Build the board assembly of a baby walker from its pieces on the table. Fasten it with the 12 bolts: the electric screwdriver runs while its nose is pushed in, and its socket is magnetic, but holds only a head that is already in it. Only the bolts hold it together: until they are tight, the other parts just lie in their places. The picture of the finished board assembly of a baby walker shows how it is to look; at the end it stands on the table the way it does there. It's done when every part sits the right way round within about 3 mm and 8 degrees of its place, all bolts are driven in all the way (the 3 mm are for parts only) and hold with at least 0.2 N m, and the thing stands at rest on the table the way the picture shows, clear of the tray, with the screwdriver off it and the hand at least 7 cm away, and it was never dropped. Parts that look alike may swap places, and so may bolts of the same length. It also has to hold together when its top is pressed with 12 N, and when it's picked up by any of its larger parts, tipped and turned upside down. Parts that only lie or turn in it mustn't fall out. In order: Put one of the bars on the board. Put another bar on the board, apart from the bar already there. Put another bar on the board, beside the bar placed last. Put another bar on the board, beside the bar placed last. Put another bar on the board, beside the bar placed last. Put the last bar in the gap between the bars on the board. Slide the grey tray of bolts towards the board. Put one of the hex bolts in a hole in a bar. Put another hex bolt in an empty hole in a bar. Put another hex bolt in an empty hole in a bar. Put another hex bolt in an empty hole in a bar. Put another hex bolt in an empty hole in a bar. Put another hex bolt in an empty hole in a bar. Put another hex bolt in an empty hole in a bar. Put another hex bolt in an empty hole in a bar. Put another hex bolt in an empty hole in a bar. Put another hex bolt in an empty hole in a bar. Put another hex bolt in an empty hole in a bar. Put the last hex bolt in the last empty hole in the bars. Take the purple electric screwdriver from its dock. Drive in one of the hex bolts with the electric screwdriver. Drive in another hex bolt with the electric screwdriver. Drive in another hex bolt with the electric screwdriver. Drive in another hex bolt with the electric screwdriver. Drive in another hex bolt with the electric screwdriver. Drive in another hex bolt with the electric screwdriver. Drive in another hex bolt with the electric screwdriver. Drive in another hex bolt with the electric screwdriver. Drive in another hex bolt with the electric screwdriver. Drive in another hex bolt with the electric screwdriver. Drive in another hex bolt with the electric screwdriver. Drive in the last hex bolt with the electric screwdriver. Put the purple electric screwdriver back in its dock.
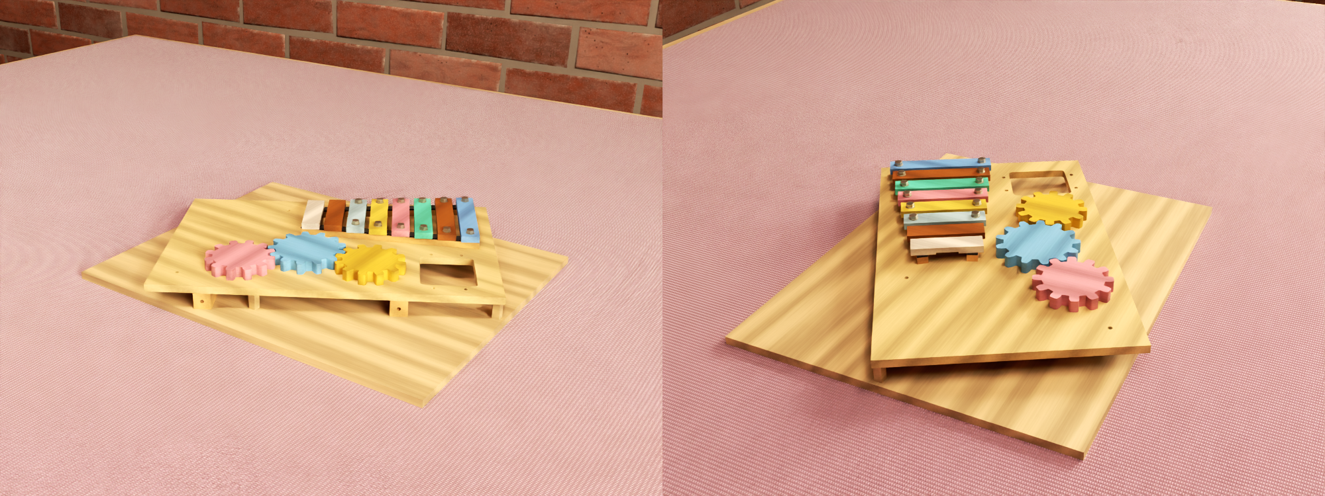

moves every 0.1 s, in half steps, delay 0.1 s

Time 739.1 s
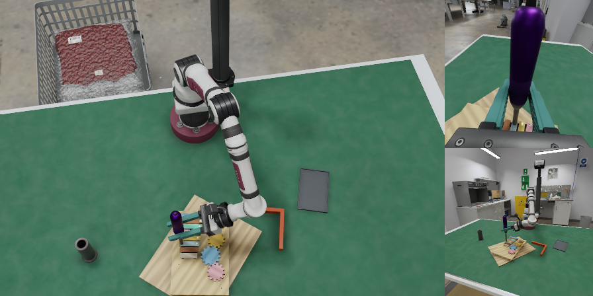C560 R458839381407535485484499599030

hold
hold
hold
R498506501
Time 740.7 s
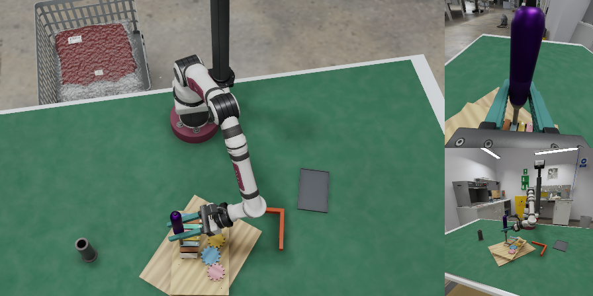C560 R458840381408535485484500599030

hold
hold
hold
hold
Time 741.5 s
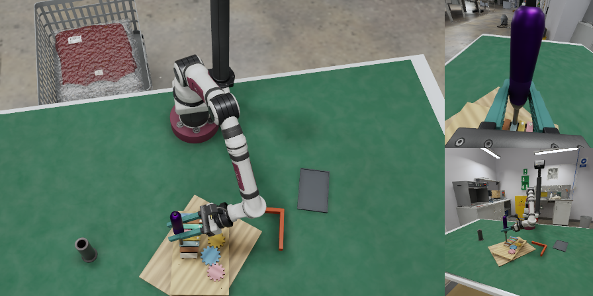C560 R458840382408535485484500599030

hold
hold
R500508500
hold
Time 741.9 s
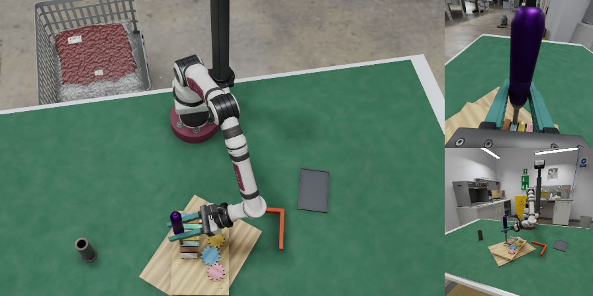C560 R458840381408535485484500599030

R500500500500500500500
hold
hold
hold
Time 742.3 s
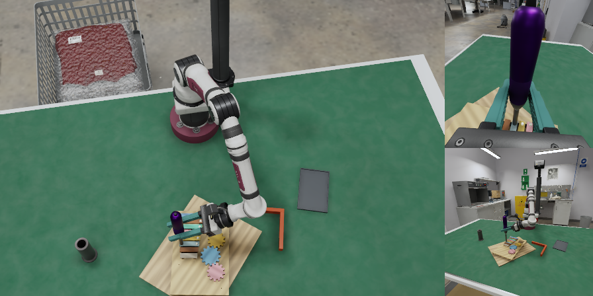C560 R458840381407535485484499599030

hold
hold
hold
hold
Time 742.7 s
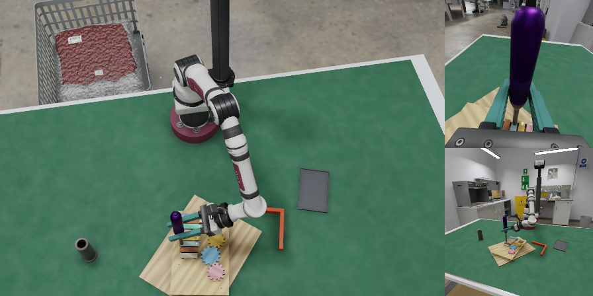C560 R458840381407535485484499599030

hold
R500502500500498500500
R500502500500494500500
R500500497500492500500
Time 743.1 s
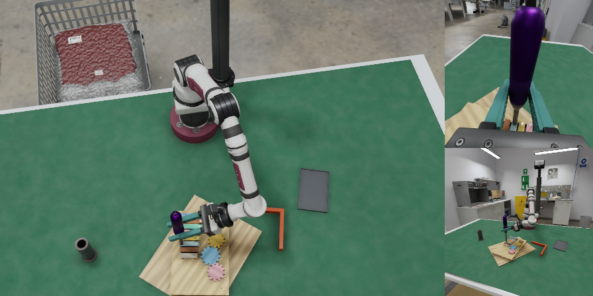C560 R458839381408535484483499599030

hold
R500500500
R500498500
R500496500
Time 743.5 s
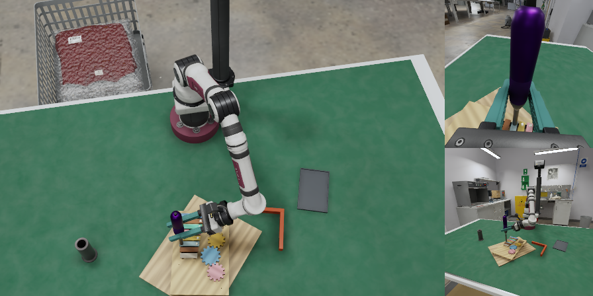C560 R458839381408535482480499598030

R500492500
R500490500
hold
hold
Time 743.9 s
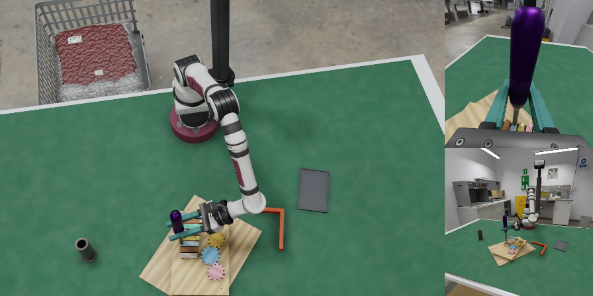C560 R458838381408535482480499598030

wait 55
R500498500
R500490503
R500484507
R499490518499504498500
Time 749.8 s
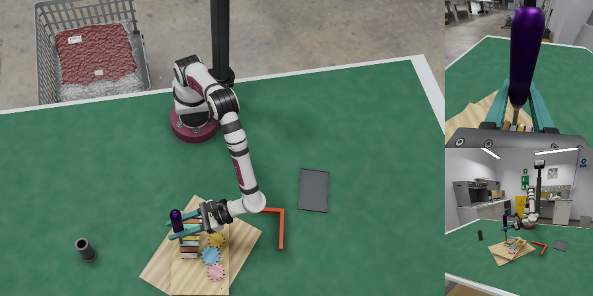C560 R458837382408535481480499598030

R497498527499508498500
R497504522
R499506513500504500500
R499504506
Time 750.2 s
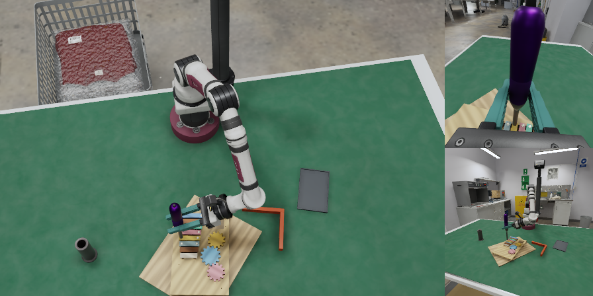C560 R457837386408536484483500599030

hold
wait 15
R502498499
R502498499500498500500
hold
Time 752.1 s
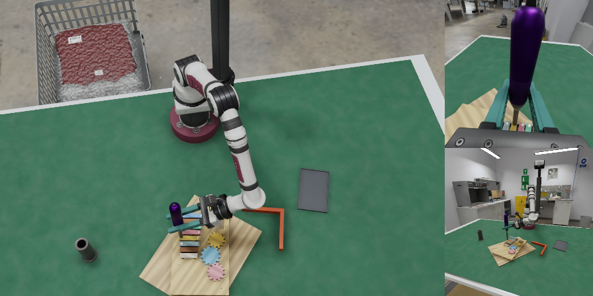C560 R457837386408536485484500599030

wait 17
R500500500
R500502500
R500506500
R500506500
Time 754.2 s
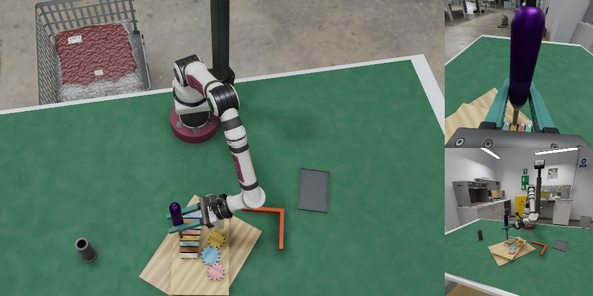C560 R457837386408536484483500599030

R500506500
R500506500
hold
R500504500
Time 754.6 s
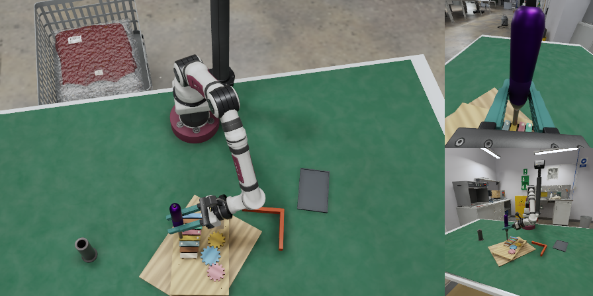C560 R457838386408535484483500599030

hold
hold
hold
R500504500
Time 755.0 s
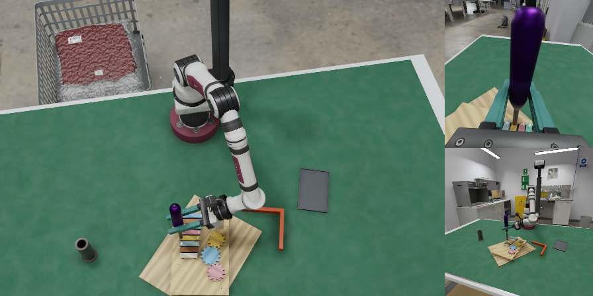C560 R457838386408535484483500599030

hold
R500504500
hold
R500504500
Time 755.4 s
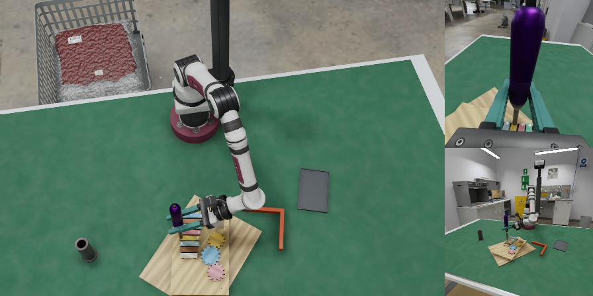C560 R457838386408535484483500599030

hold
R500504500
hold
hold
